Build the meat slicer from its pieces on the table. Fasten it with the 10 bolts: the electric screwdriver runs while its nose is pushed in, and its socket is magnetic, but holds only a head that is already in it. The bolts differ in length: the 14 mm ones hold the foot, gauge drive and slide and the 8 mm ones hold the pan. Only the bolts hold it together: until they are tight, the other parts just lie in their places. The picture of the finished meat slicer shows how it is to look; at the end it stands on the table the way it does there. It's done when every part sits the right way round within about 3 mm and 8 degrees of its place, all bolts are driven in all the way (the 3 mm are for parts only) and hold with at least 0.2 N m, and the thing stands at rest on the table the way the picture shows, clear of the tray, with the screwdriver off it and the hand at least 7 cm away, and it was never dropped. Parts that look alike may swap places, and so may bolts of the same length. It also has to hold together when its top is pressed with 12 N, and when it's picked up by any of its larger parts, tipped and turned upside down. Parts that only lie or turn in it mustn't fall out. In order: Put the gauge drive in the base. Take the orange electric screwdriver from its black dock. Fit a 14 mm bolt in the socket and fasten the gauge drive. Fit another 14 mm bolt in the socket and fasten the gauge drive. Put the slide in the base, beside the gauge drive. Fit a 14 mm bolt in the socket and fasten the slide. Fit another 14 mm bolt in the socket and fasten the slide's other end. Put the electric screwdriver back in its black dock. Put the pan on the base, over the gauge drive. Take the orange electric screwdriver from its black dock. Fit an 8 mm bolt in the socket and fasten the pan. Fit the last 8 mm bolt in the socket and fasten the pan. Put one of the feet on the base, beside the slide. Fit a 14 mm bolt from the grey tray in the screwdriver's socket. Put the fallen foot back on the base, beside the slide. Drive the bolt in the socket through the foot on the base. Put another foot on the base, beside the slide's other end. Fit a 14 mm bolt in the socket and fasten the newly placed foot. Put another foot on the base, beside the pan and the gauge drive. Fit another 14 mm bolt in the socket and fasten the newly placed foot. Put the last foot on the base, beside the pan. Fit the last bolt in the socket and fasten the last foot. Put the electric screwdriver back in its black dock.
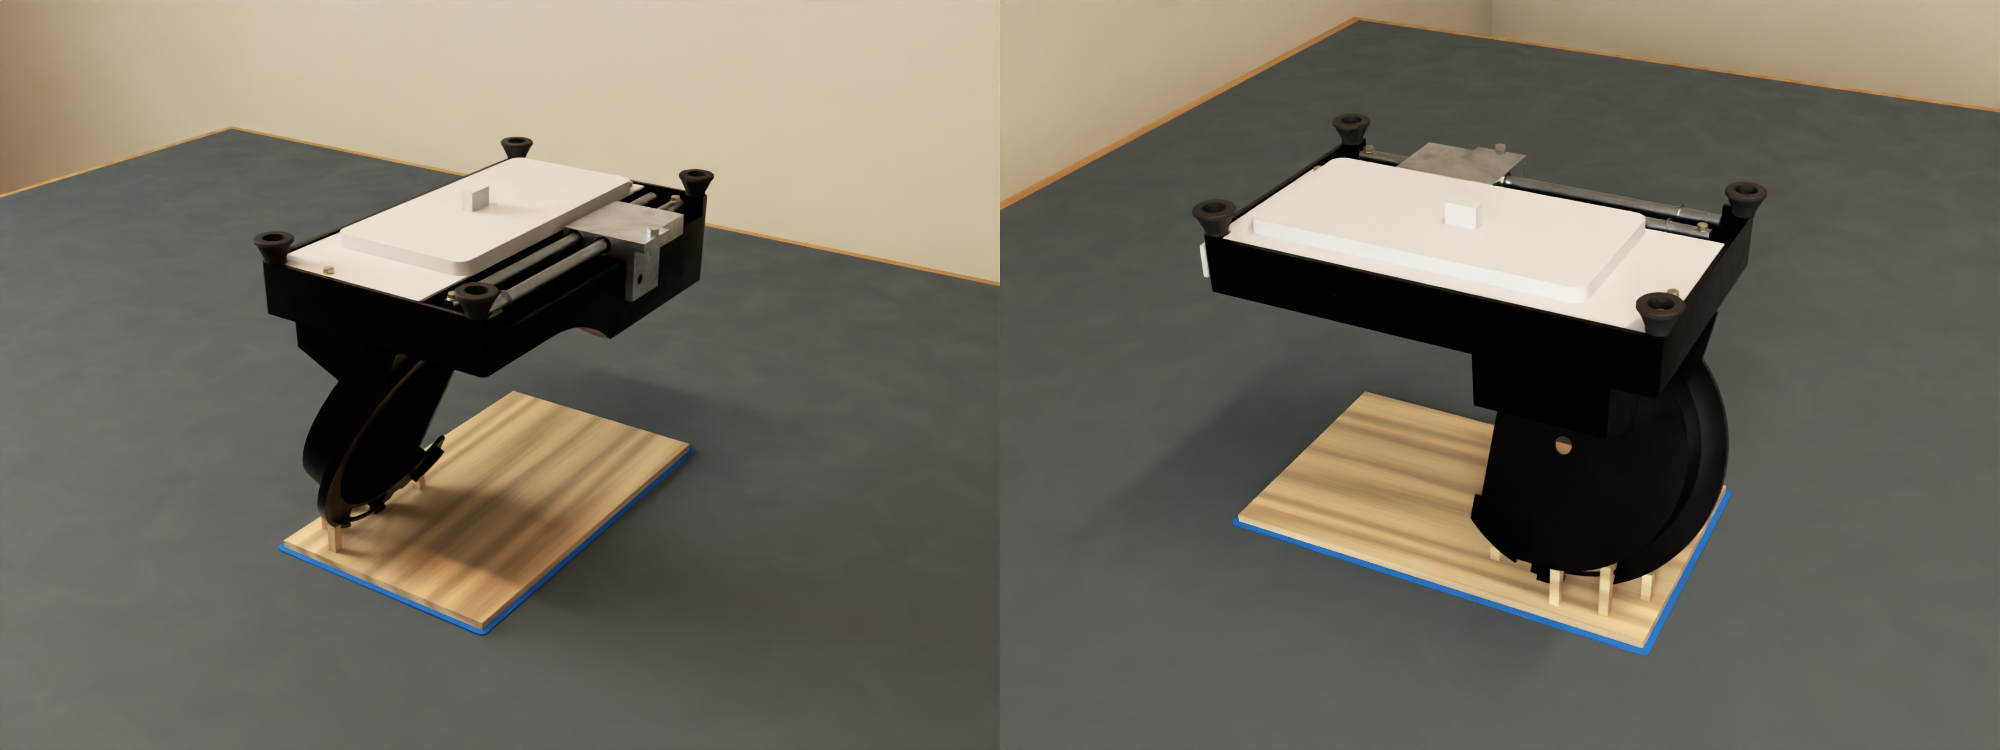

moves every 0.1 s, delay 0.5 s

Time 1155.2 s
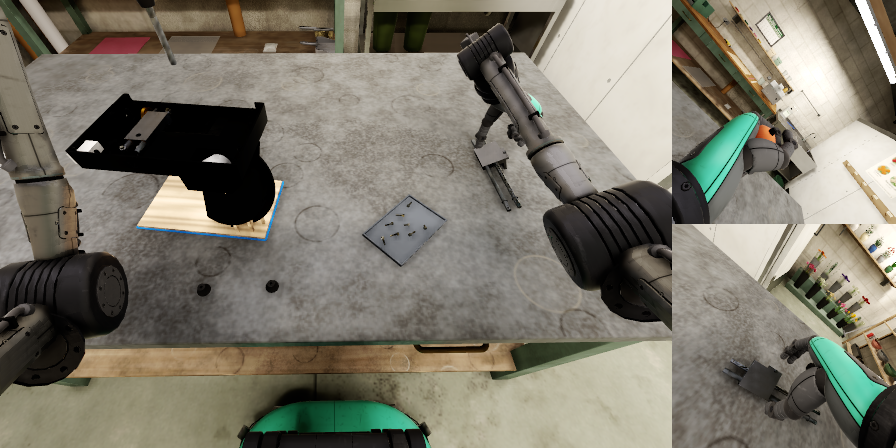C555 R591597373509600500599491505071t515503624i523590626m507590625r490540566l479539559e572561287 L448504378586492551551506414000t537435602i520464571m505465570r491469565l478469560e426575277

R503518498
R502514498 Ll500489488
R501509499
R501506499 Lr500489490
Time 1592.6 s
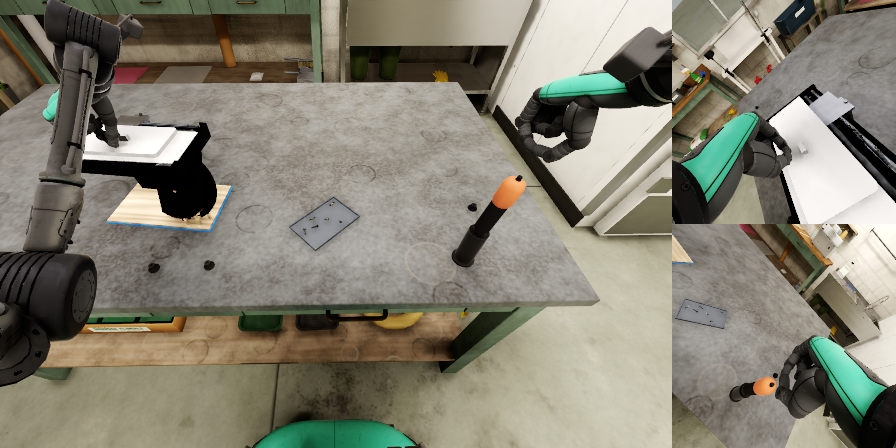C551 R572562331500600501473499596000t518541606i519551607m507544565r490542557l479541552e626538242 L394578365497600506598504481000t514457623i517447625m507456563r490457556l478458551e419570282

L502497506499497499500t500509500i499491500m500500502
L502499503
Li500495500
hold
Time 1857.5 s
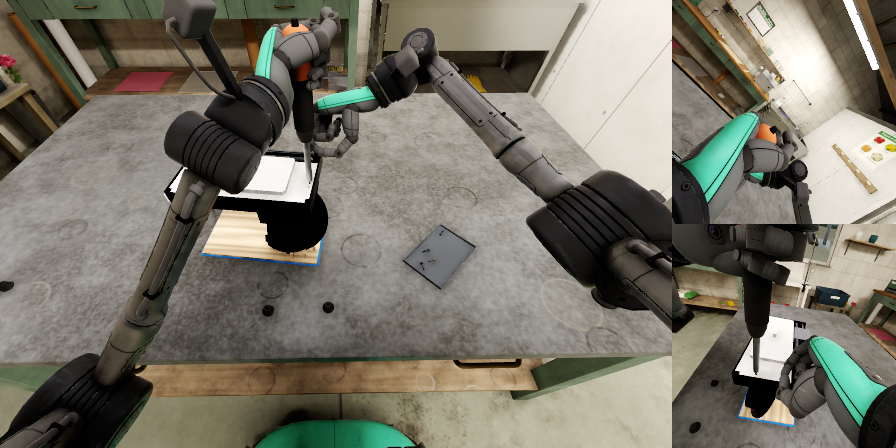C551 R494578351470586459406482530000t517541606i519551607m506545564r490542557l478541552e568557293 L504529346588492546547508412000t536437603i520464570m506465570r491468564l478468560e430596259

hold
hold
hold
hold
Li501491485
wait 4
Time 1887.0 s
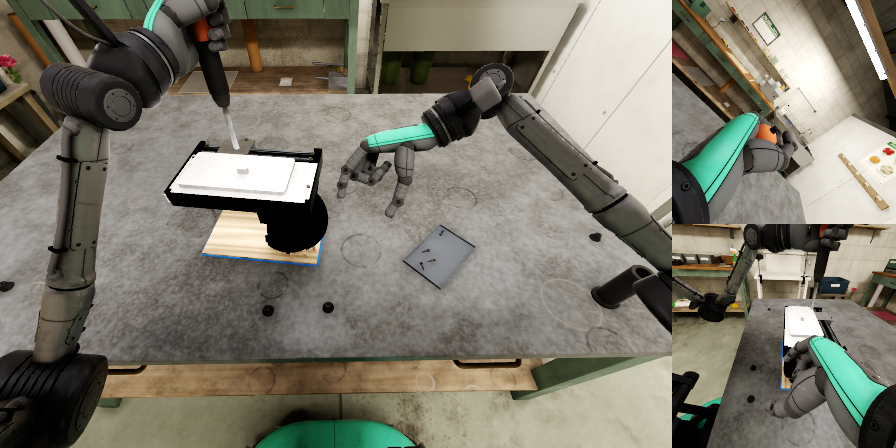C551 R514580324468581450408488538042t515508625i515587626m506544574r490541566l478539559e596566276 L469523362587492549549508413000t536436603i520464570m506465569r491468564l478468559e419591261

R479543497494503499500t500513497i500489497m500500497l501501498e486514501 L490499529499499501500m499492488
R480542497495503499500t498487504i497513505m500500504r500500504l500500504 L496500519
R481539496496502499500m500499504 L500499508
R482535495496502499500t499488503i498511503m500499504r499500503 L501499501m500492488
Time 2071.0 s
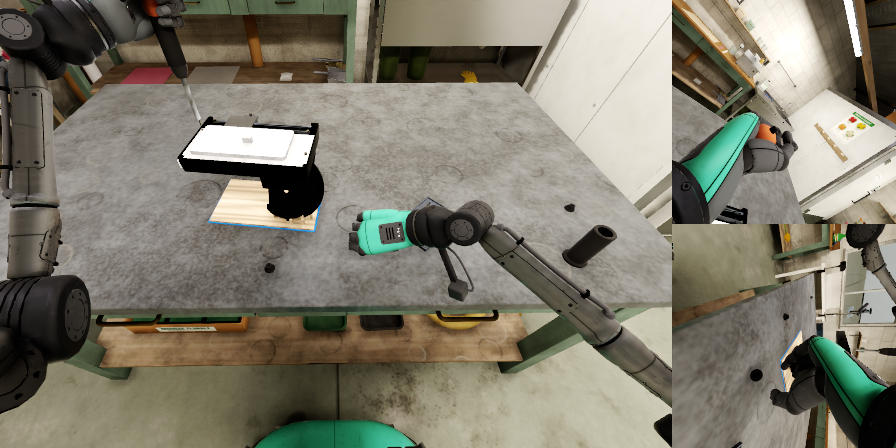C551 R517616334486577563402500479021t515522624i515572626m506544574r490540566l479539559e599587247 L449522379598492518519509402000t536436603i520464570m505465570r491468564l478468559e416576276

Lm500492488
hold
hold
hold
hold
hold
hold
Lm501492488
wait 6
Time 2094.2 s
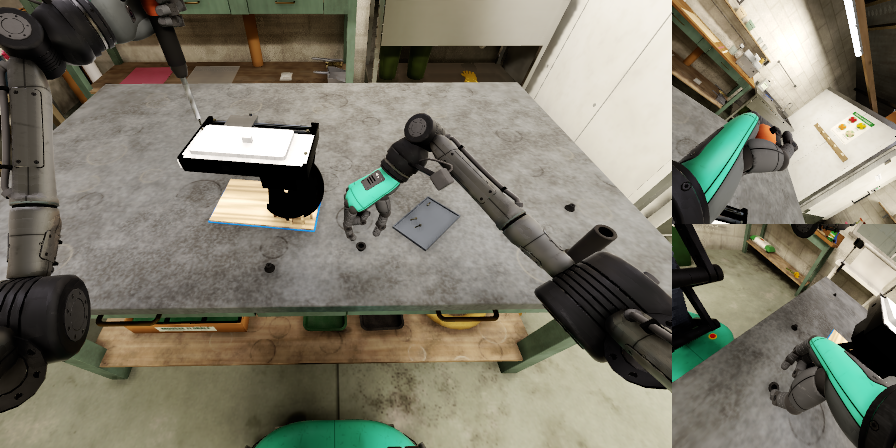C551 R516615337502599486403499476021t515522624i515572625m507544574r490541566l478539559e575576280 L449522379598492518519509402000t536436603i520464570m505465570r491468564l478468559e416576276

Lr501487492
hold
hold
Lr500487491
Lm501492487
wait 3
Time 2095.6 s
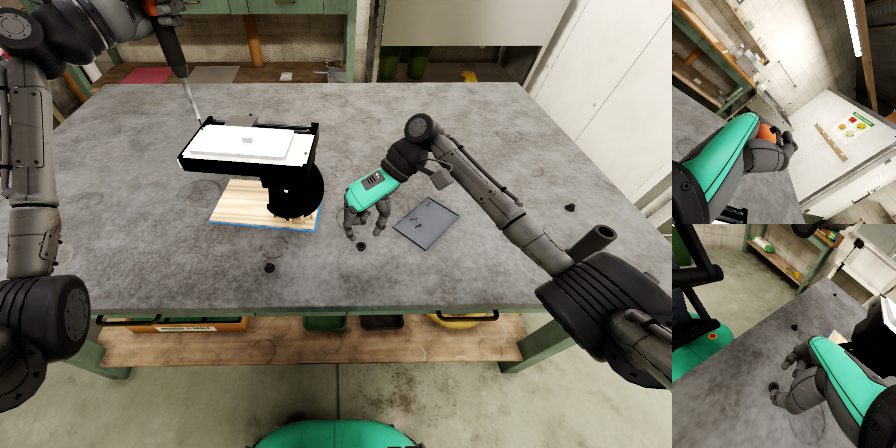C551 R516615337502599486403499476021t515522624i515572625m507544574r490541566l478539559e575576280 L449522379598492518519509402000t536436603i520464570m506465570r491468564l478468559e416576276

Li501491485
Lr499487491
Ll500490489
Lm499492487
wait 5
Lm500492488
hold
hold
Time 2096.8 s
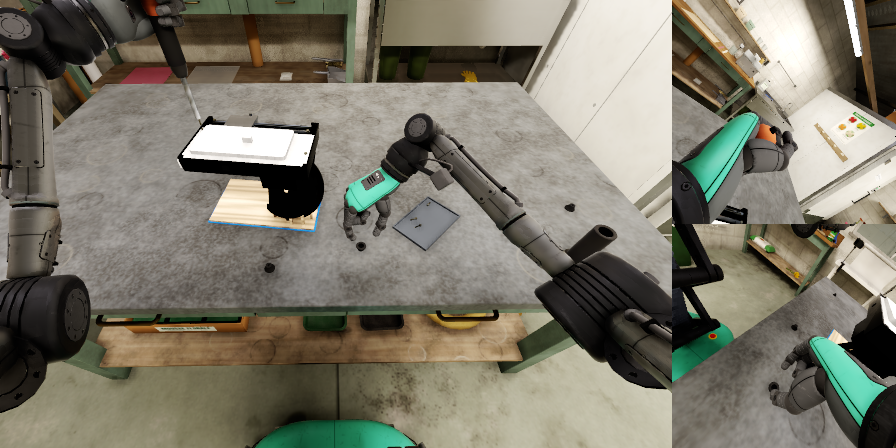C551 R516615337502599486403499476021t515522624i515572625m507544574r490541566l478539559e575576280 L449522379598492518519509402000t536436603i520464570m505465570r491468564l478468559e416576276

hold
hold
Lm501492487
Li502491485
Lr500487491
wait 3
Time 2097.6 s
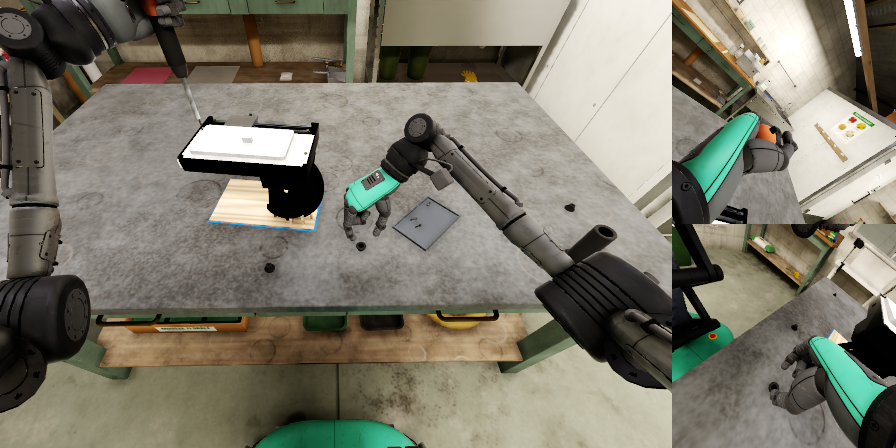C551 R516615337502599486403499476021t515522624i515572625m507544574r490541566l478539559e575576280 L449522379598492518519509402000t536436603i520464570m505465570r491468564l478468559e416576276

Ll499490490
hold
hold
Lm500492488
Ll500490490
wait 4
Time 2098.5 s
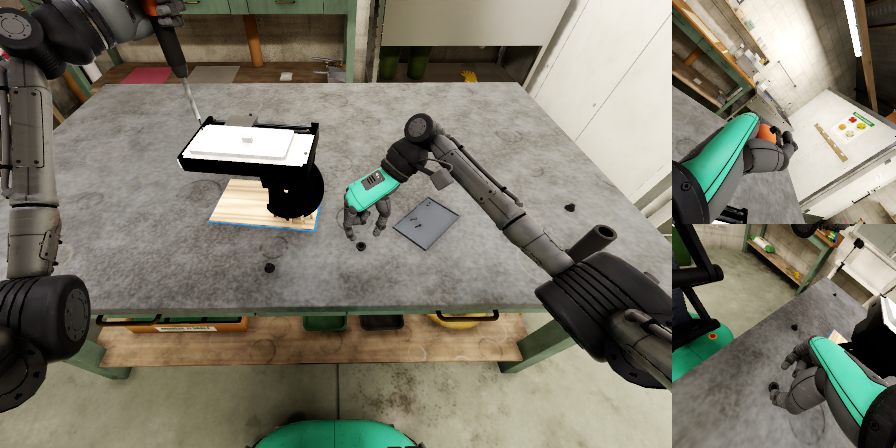C551 R516615337502599486403499476021t515522624i515572625m507544574r490541566l478539559e575576280 L449522379598492518519509402000t536436603i520464570m506465570r491468564l478468559e416576276

hold
Lm499492487
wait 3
Ri500501500
Rt500493501i501508501m499501506
Rt500481502i503520502m498509530 Lm500492488
Rt500474500i507528500m497540548
Rt500474497i507523498m498554540
Ri506513497m502546518
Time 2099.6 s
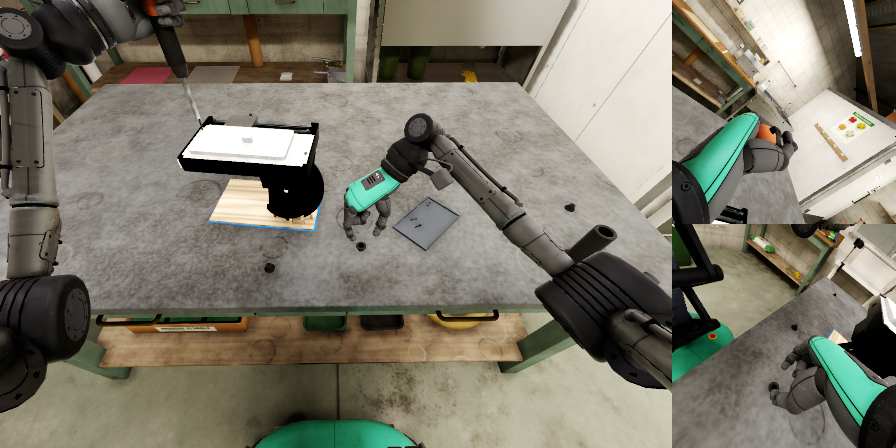C551 R516615337502599486403499476021t515522624i515572625m507544574r490541566l478539559e575576280 L449522379598492518519509402000t536436603i520464570m505465570r491468564l478468559e416576276

Rm503527502
Rm502513499
Rm501506500 Lm501492487
Rm500502500
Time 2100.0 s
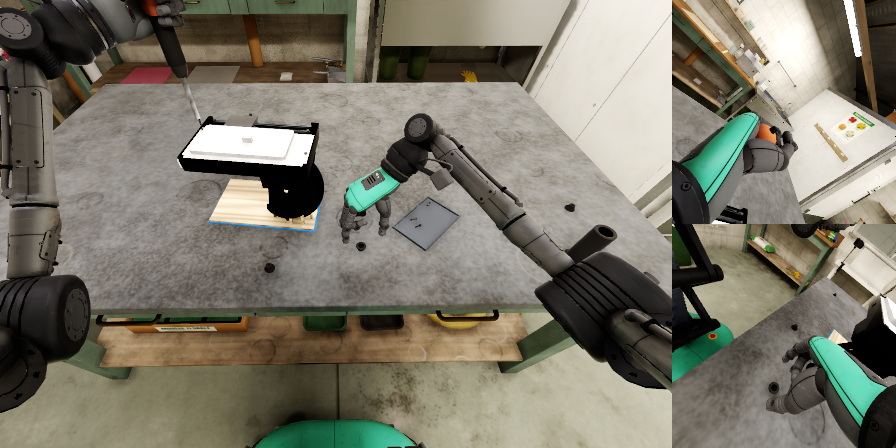C551 R516615337502599486403499476054t515504626i518593627m505554607r490541566l478539559e575576280 L449522379598492518519509402000t536436603i520464570m505465570r491468564l478468559e416576276

hold
hold
hold
hold
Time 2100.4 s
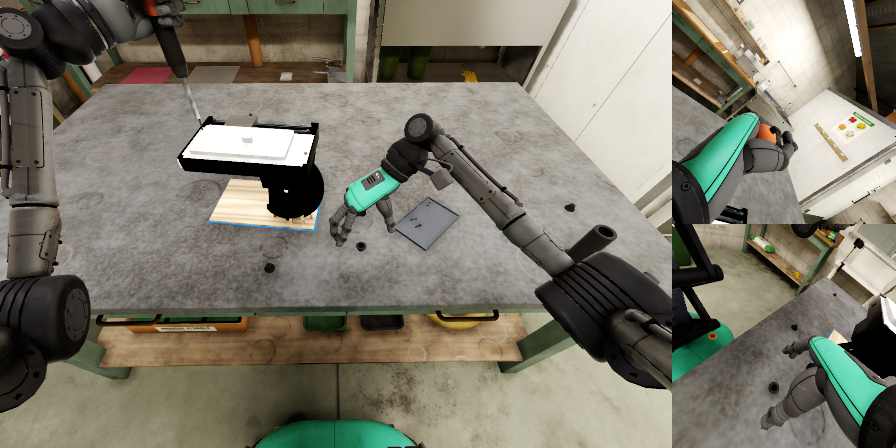C551 R516615337502599486403499476096t515488623i524602625m506604625r490541566l478539559e575576280 L449522379598492518519509402000t536436603i520464570m505465570r491468564l478468559e416576276

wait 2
Lm500492488
hold
R500499499500501499500t500506501i500498500m500496500
R500498496501505499500i500498500m500495500 Lr501487491
R501498493501510499500t500508501i500499499m500495500
R502497488501517499500m500495500
R501495483502523499500t500506500i500499498m500495500 Lr500487491
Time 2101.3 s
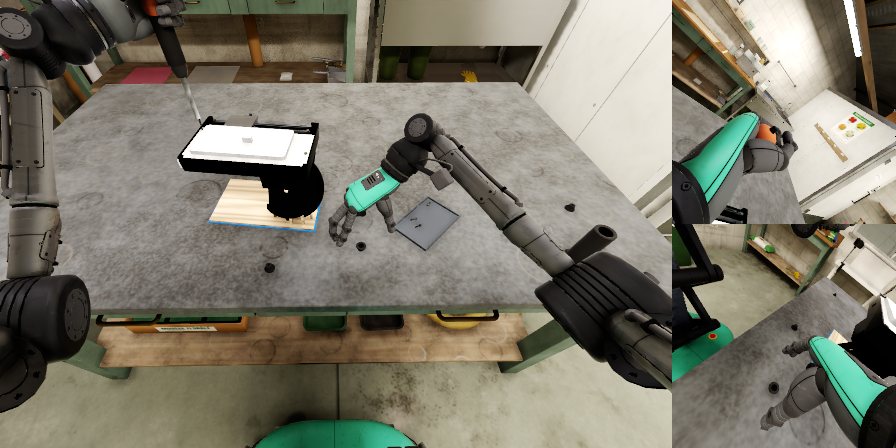C551 R516615337502599486403499476096t515488623i524602625m506606625r490541566l478539559e575576280 L449522379598492518519509402000t536436603i520464570m506465570r491468564l478468559e416576276

R501495480502526499500t500505500i500497498m500495500
R500495479502528499500t500506500i500508498m500492500 Lm499492487
R500496480502528499500t500506500m500495500 Li501491485
R500496482502528498500t500506500m500493500
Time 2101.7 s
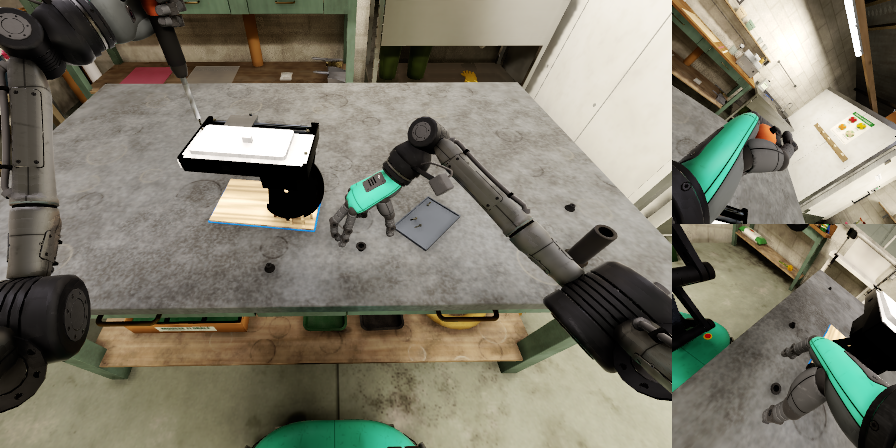C551 R516615335503599486401501487088t515496624i523596627m506601625r490541566l478539559e578578278 L449522379598492518519509402000t536436603i520464570m506465570r491468564l478468559e416576276

R499497488501528498500t500505500m500495500
R499499495501528499500t500505500m500492500
R500502505502528499500t500505500m500495500
R501504513502529498500t500504500m500495500
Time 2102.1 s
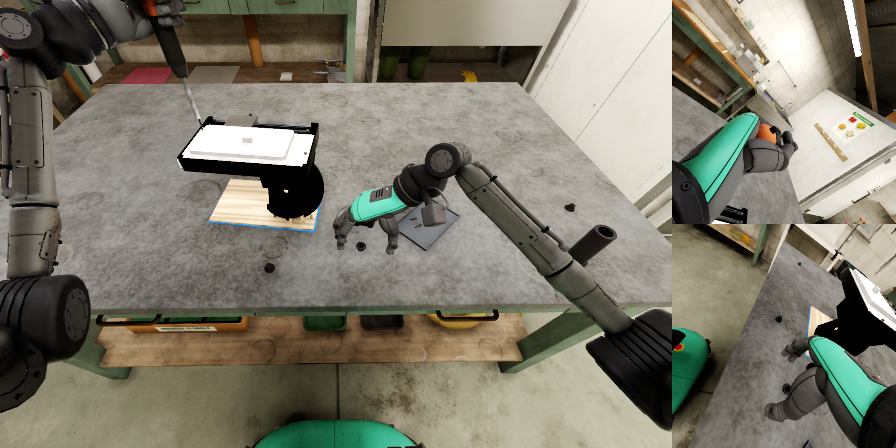C551 R516613327500599489404503527079t515502624i523601626m506593625r490541566l478539559e588583266 L449522379598492518519509402000t536436603i520464570m505465570r491468564l478468559e416575276

R500505517502529498500t500504500m500495500 Lm500492487
R498506518502528498500t500503500m500495500 Lr499487491
R498506518502528498500t500503500m500495500
R499505519502528497500t500506500m500495500
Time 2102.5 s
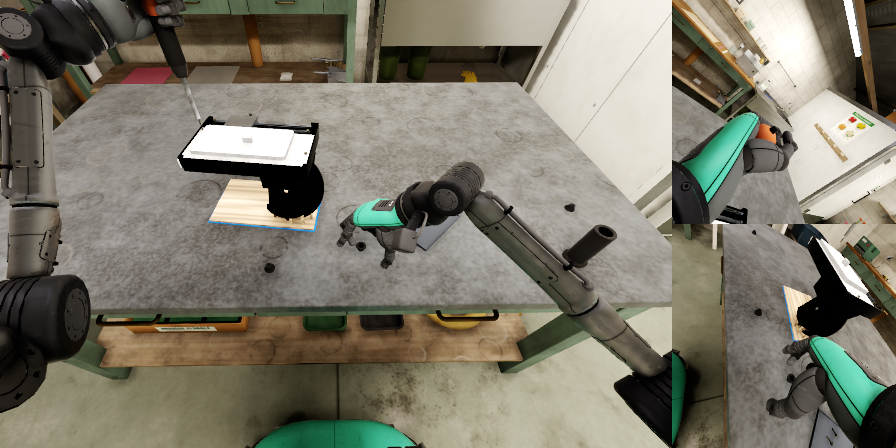C551 R516612323498600492423504564070t515509624i523603625m506585625r490541566l478539559e593586256 L449522379598492518519509402000t536436603i520464570m505465570r491468564l478468559e416575276

R499505517502526497500t500508500m500495500
R499505515502523498500t500502500m500495500
R500504511502517499500t500502500 Lm501492488
R500502506501511499500t500502500
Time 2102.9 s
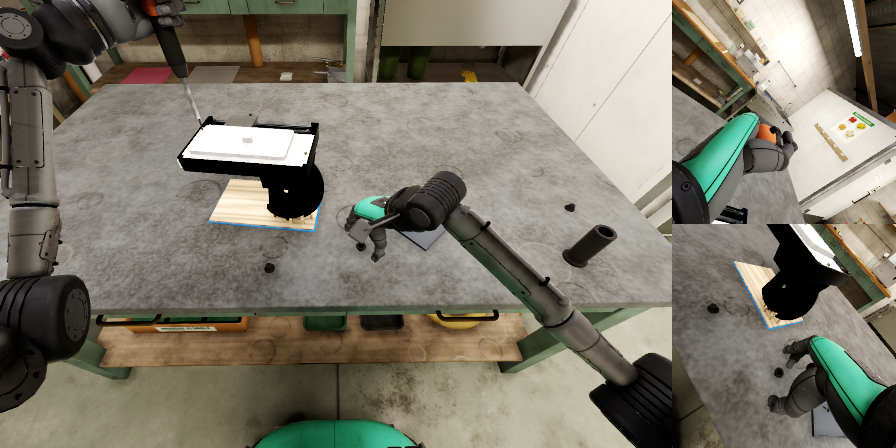C551 R516615331498600496457503590063t515513624i523603625m506579625r490541566l478539559e588590255 L449522379598492518519509402000t536436603i520464570m505465570r491468564l478468559e416576276

R500501502500505499500t500502500
Rt500502500 Li502491485
Rt500499500i501500500m500499500 Lr500487491
Rt501507499i500496501m500495499r500500499l501500499
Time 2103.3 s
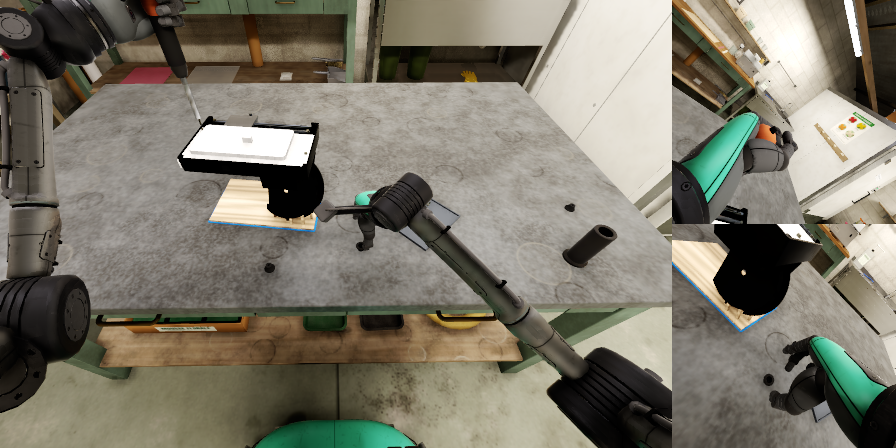C551 R516617338499600499492501600054t515519624i523603625m506573625r490541566l478539559e578594258 L449522379598492518519509402000t536436603i520464570m505465570r491468564l478468559e416576276

R500499500t501518496i500490502m500491497r500500497l501500497
Rt502528491i499486502m500487495
Rt502523492i500489501r500500497l501500497 Lm500492487
Rt501513495i500494499m500495498r500500497l501500497
Rt500504499i500498498m500499500r500500497
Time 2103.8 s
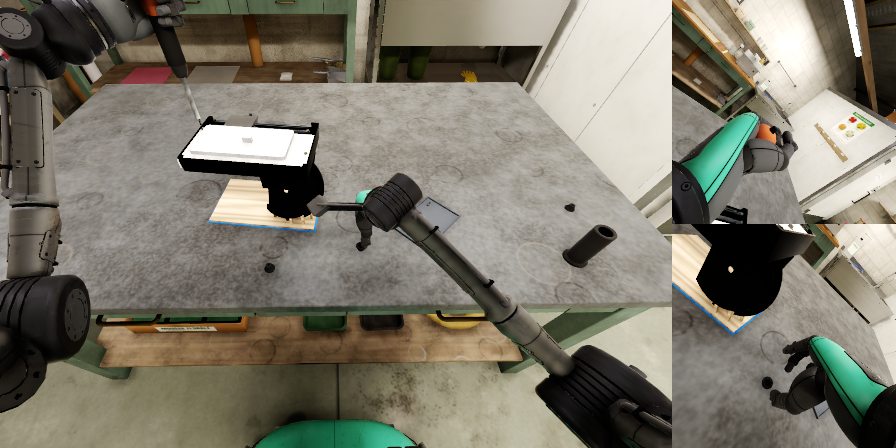C551 R516617339500600499499501600051t515521624i523603625m506571625r490541566l478539559e575594259 L449522379598492518519509402000t536436603i520464570m506465570r491468564l478468559e416576276

Rt500500501i500498498r500500497l500500498
Rt500498501i500498498m500501501r500500497l500501498
Rt500495503i500500499m500503502
Rt498473508i501491499m500513505r500500505l500500504
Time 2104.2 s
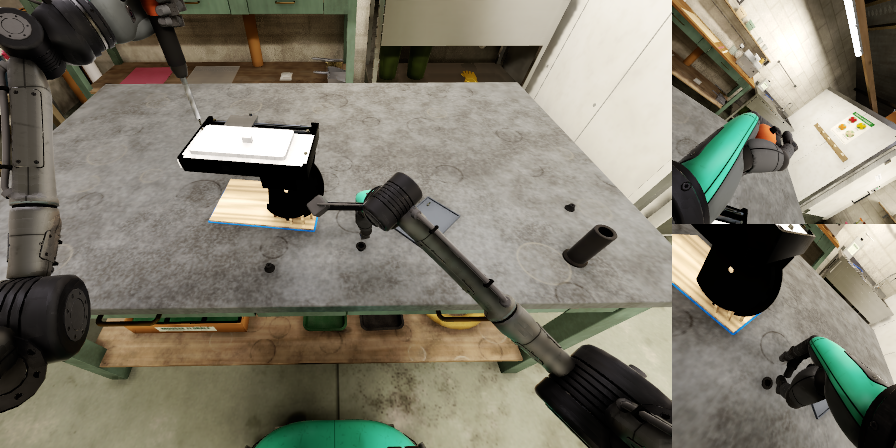C551 R516617339500600499499501600010t517546617i523584629m506559621r490541563l479539556e575594259 L449522379598492518519509402000t536436603i520464570m506465570r491468564l478468559e416576276

Ri501492499
Rm500509502
Rr500500502l500500502 Lm499492488
Rr500500502l500500502
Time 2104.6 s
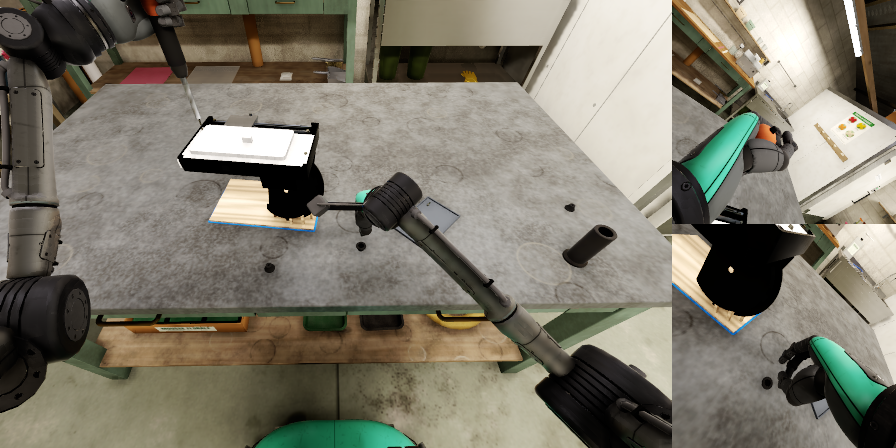C551 R516617339500600499499501600005t517549617i523580627m506558621r491540559l479539553e575594259 L449522379598492518519509402000t536436603i520464570m506465570r491468564l478468559e416576276

hold
Rl500500502
Rl500500501
hold
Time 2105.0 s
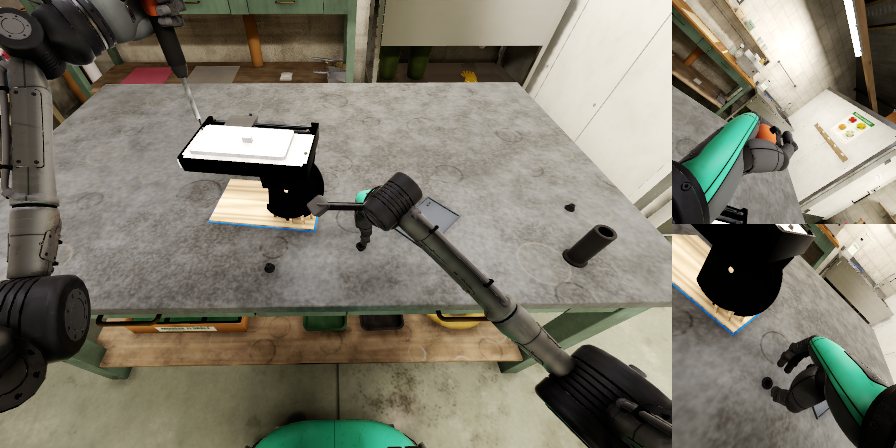C551 R516617339500600499499501600032t515524625i524572626m506570625r491540564l479539557e575594259 L449522379598492518519509402000t536436603i520464570m506465570r491468564l478468559e416576276

Lm500492487
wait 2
R500500499
R500504499
R499509499
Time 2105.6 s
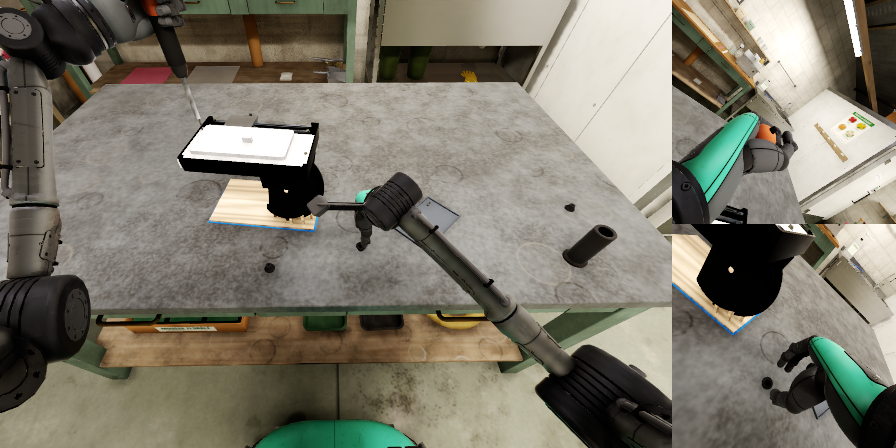C551 R516617339500600499499501600034t515522625i524572626m506572625r491540566l479539560e575594259 L449522379598492518519509402000t536436603i520464570m505465570r491468564l478468559e416576276

R499515499 Lm501492488
R498518499501500500500
R498517499
R499514499
R500509500
R500505500
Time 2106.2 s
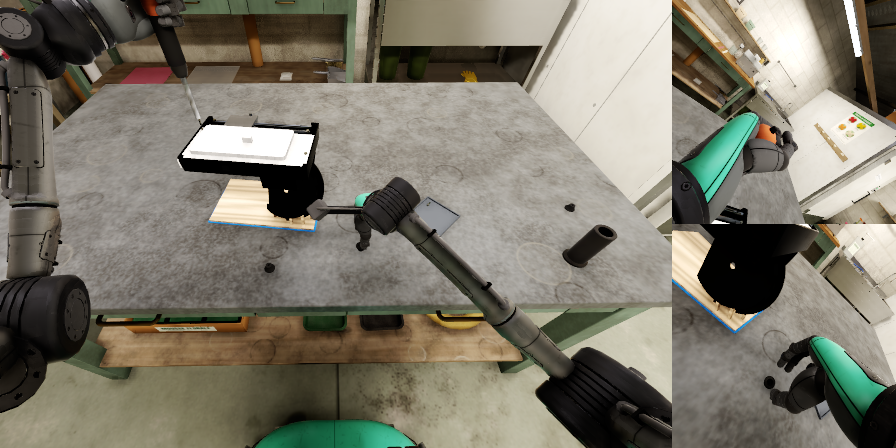C551 R515620339500600499499501600034t515522625i524572626m506572625r491540566l479539560e575594258 L449522379598492518519509402000t536436603i520464570m505465570r491468564l478468559e416576276

hold
hold
Rt500504500i500497500m500497500 Lm500492487
Ri500499500m500499500
